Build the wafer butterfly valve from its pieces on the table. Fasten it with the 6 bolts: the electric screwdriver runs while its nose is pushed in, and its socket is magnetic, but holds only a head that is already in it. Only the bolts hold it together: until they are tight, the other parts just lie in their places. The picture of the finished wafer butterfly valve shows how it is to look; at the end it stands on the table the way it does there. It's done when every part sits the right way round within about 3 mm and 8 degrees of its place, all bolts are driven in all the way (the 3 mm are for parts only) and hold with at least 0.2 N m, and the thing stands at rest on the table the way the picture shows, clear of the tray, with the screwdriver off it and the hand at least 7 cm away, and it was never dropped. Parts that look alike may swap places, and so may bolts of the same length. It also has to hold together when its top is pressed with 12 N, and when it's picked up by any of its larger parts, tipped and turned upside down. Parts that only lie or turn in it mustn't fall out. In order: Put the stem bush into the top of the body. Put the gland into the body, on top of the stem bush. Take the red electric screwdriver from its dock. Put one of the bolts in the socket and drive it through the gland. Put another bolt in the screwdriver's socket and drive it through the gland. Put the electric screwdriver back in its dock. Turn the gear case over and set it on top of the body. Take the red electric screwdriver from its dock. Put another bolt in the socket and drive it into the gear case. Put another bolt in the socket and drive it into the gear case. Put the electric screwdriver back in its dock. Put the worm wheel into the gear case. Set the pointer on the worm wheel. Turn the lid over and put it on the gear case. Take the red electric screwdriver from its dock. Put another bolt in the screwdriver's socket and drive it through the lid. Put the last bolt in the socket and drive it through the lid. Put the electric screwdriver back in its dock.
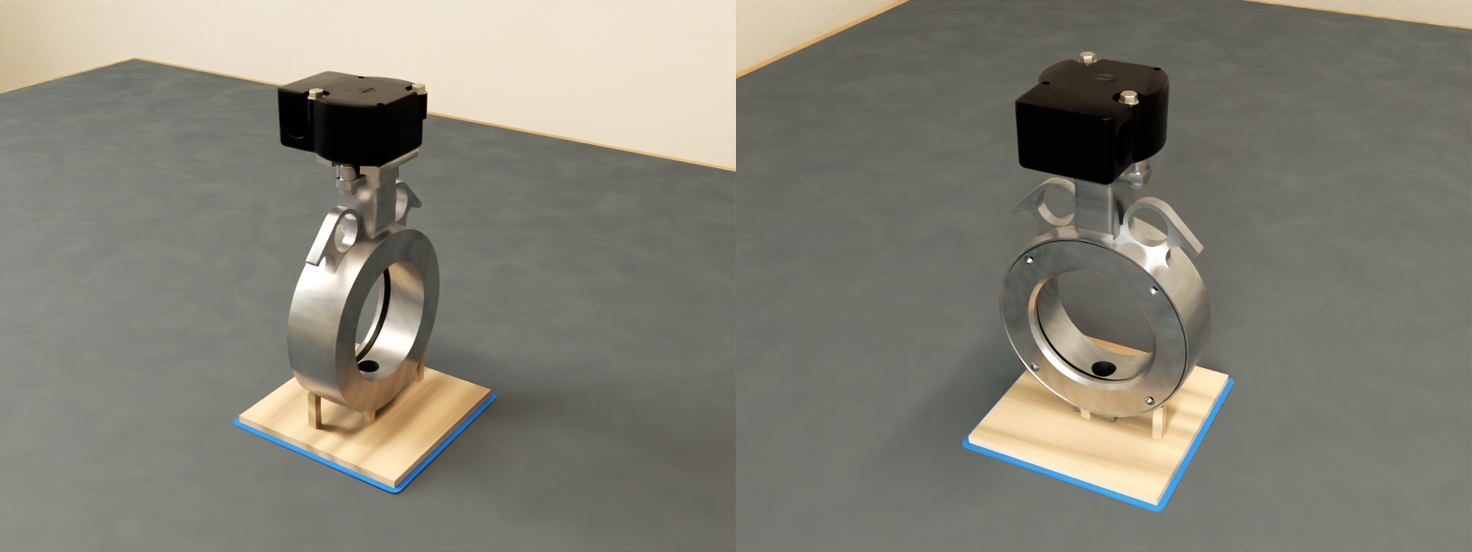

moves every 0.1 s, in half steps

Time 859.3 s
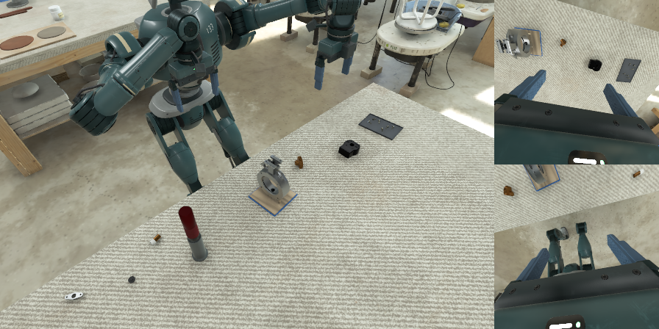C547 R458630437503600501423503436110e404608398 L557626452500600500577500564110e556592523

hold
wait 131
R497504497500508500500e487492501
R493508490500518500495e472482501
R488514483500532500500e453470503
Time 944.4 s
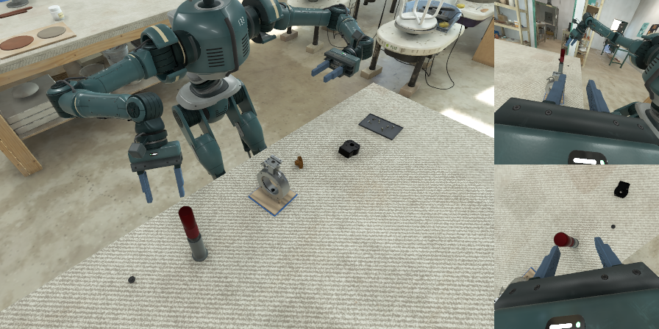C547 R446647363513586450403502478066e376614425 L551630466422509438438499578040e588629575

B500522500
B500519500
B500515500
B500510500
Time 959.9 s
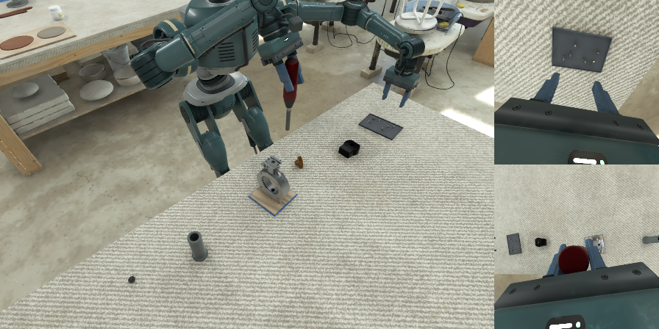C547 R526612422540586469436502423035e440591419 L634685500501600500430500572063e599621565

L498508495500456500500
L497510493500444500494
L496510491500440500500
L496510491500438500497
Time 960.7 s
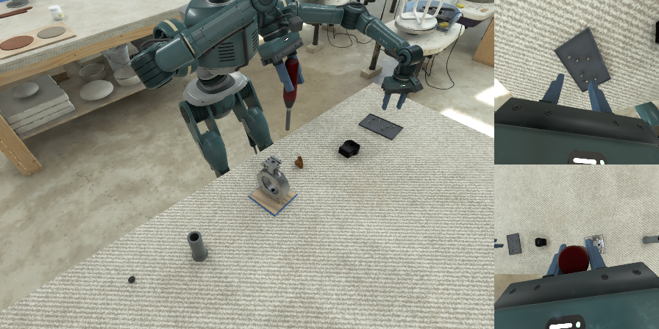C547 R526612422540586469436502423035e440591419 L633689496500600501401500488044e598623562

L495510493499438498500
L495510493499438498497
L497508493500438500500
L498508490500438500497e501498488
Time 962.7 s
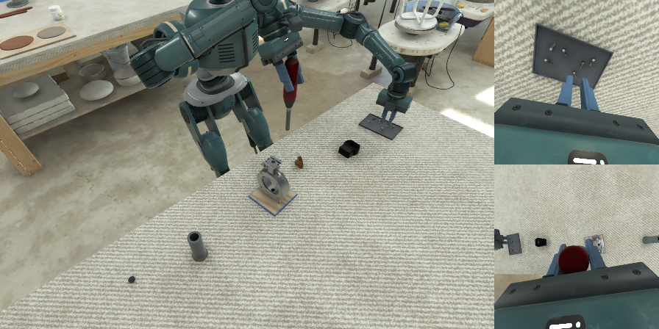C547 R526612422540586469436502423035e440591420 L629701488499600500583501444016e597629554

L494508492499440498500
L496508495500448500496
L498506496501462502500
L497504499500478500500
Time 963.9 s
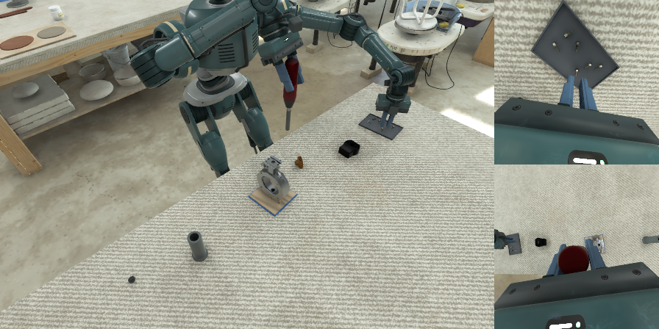C547 R526612422540586469436502423035e440591420 L628702487500600500597500478012e597630552

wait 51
L500502500
L500508500500498500500
L500516500500496500503
L500522500500496500500
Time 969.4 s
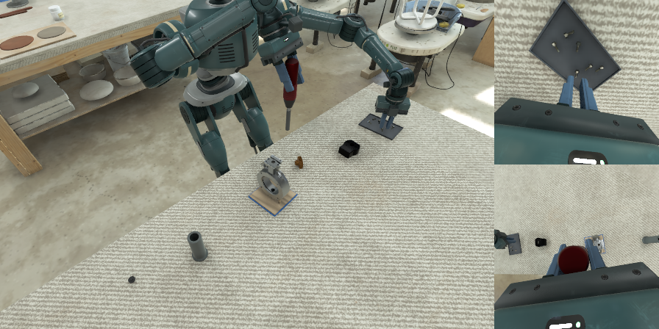C547 R526612422540586469436502423035e440591420 L628705487500600500598500479015e597631552

L499524498500496500496
L499524498500496500500
L500518500
L500510500
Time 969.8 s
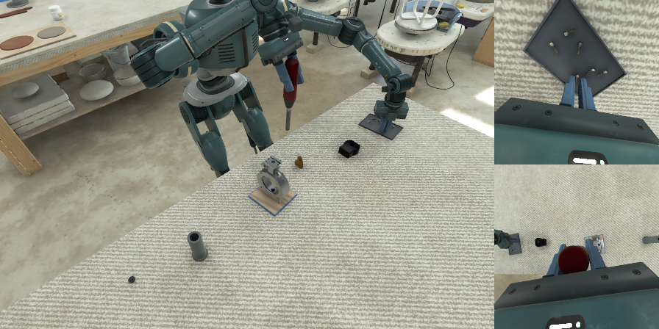C547 R526612422540586469436502423035e440591420 L628709486499600500598501482008e596633551

L500506500
L500502500
hold
L500500500500500500497
hold
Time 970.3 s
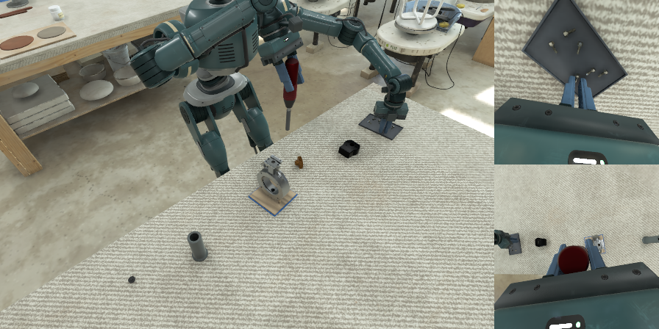C547 R526612422540586469436502423035e440591420 L628710486500600500598500482004e596633550

hold
L500500500500500500497
hold
hold
L500500500500500500504
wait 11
L500492500
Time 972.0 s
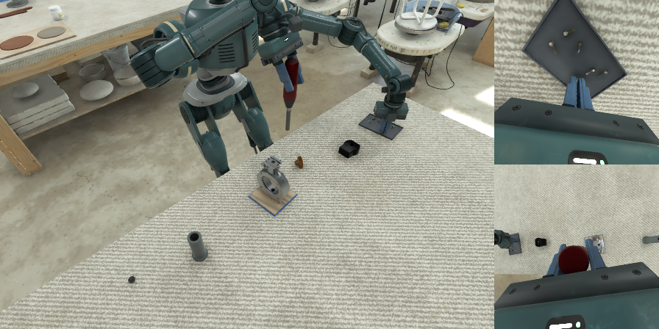C547 R526612422540586469436502423035e440591420 L628710486500600500598500482003e596633550

L500478500
L497460499498506501500
L495446498495516504500e507470516
L486448493491530509500
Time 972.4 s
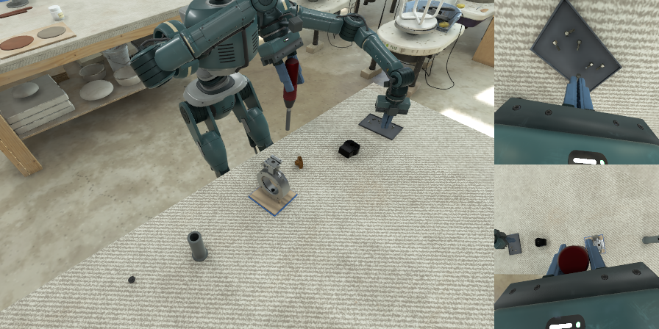C547 R526612422540586469436502423035e440591420 L627702486498600498597501476003e597629553

L474460485487542510500
L462474478483550512500
L453482473482556513500
L450484472479556512500
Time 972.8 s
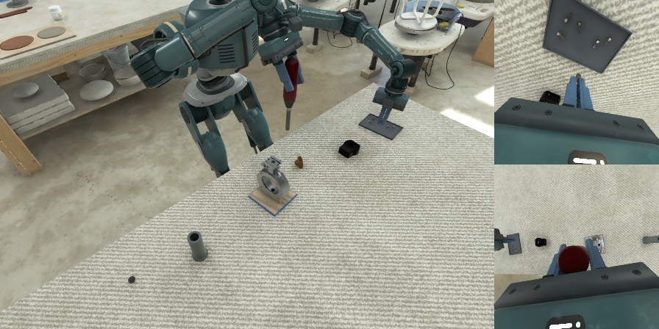C547 R526612422540586469436502423035e440591420 L620695481487599489581504442003e598628555

L450482472477554508500
L449482470475554507500
L449486468474554505500
L449486470471554504500
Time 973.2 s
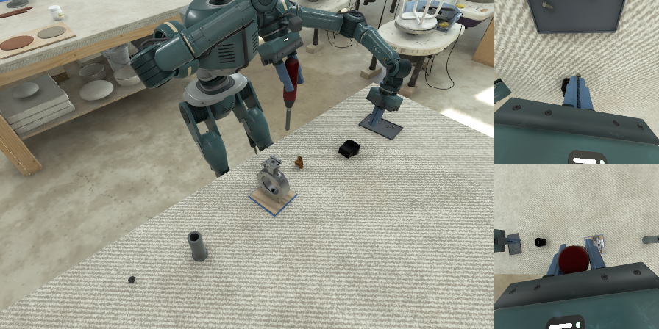C547 R526612422540586469436502423035e440591420 L608691474475595479550494414003e598630557

L448484473471554504500
L448484473470552502500
L448486471468550501500
L448484473464548498500
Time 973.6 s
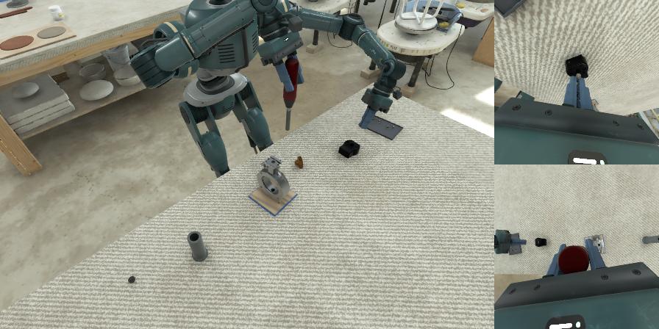C547 R526612422540586469436502423035e440591420 L597688468463588470513473405003e597632557

L450482472462548497500
L449482470462548497500
L447482469461548496500
L448482471458546494500
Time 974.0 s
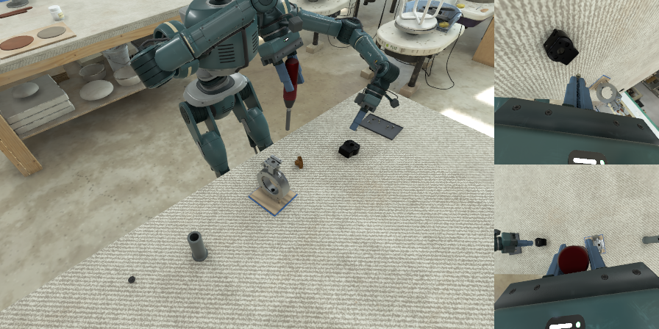C547 R526612422540586469436502423035e440591420 L585684461452579461478446419003e596636557

L448480473456544493500
L448480473455542492500
L449480470454538490500
L449480470451536489500
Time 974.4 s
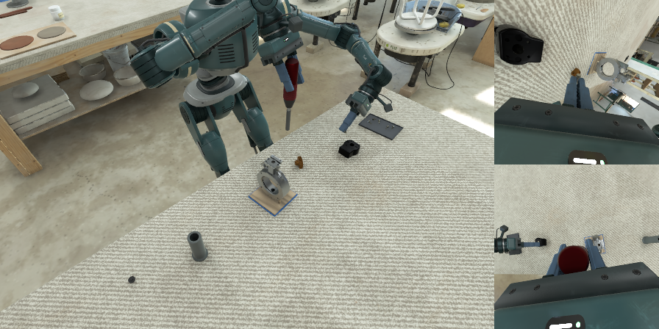C547 R526612422540586469436502423035e440591420 L573679454443567453452426453003e595641556

L448478471451538489500
L450478472453536488500
L453478473450532487500
L451480474448528486500
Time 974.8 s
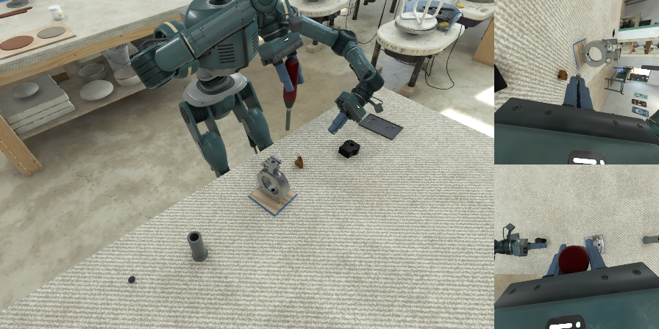C547 R526612422540586469436502423035e440591420 L562674448434554447438422497003e592647553

L449480474448526486500
L449480474447526484500
L451480474447524484500
L451480474447520484500
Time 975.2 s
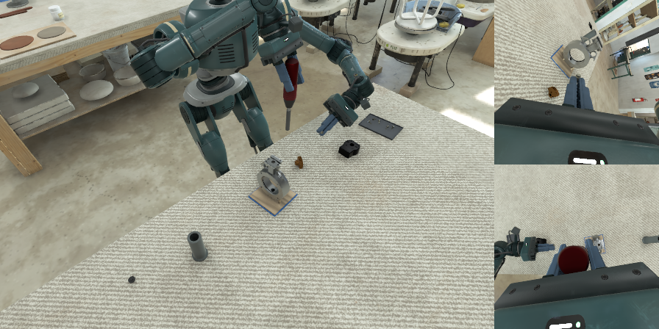C547 R526612422540586469436502423035e440591420 L551670442429539442433437540003e588655550

L451480474444518483500
L451480474444516481500
L452480475444514481500
L451480474446512482500
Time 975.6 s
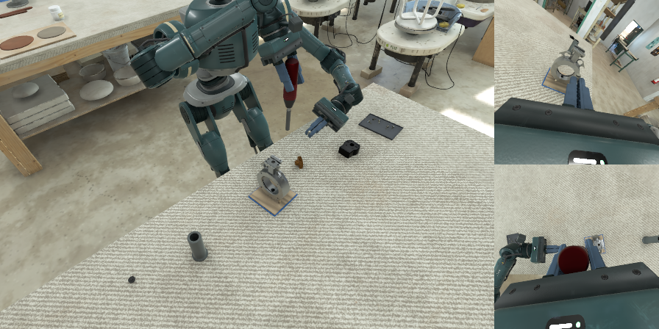C547 R526612422540586469436502423035e440591420 L540665436425522438434470569003e581663545

L450480472451510483500
L448478466462508488500
L445476461478506495500
L451478463489502496500
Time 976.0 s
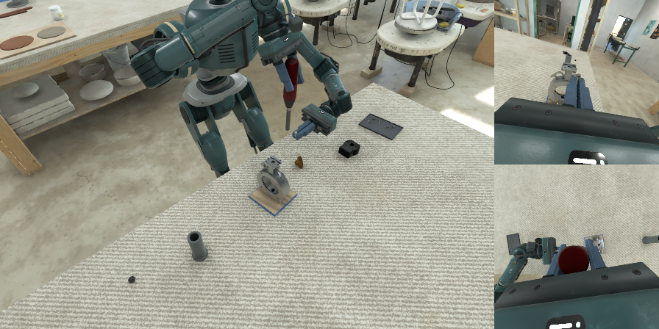C547 R526612422540586469436502423035e440591420 L528660429422511438437497578003e574668537

L463484471
L479490483
hold
hold
